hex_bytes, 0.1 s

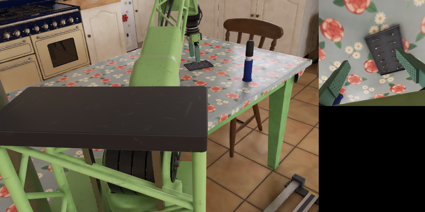R 155 561 1489, 7 100 -4, -18 5 98, 104. Base. Camera 633, -4 50 87, 100 7 0

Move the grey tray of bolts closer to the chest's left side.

78E88381F7D2822794013800800800
